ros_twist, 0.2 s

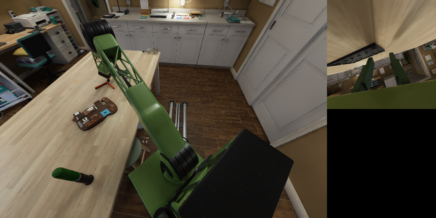R 1143 -122 34, 73 -42 -54, 56 82 11, 40. Base. Camera -2 146 710, 48 -41 -78, -65 -76 0

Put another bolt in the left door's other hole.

twist: {linear: {x: 0.112, y: -0.099, z: -0.009}, angular: {x: -0.24, y: -0.33, z: 0.29}}
gripper: {position: 0.040}
cmd_vel: {linear: {x: 0.000, y: 0.000}, angular: {z: 0.00}}
